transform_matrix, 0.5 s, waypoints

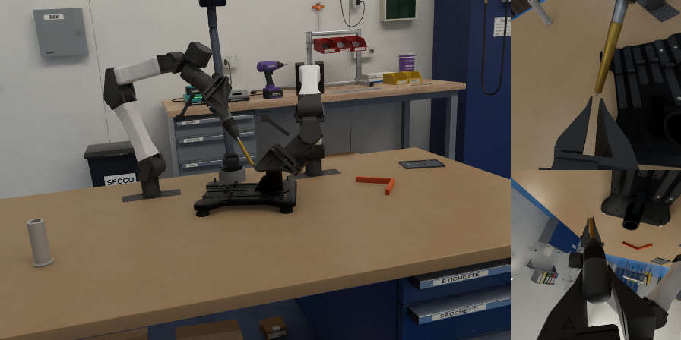R 286 -57 1044, 52 64 -57, -84 27 -47, 37. L 390 10 903, -8 -74 -67, -80 45 -40, 12. Camera 1686 -300 1251, -94 22 -26, 24 97 -6
right matrix: 0.153 -0.840 0.521 0.286 -0.722 0.265 0.639 -0.057 -0.675 -0.474 -0.566 1.044; gripper: 0.037
left matrix: -0.594 -0.800 -0.083 0.390 -0.504 0.450 -0.737 0.010 0.627 -0.396 -0.670 0.903; gripper: 0.012

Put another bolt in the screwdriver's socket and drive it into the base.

right gripper: 0.027
left matrix: -0.592 -0.802 -0.082 0.397 -0.508 0.450 -0.735 0.019 0.626 -0.393 -0.673 0.898; gripper: 0.013
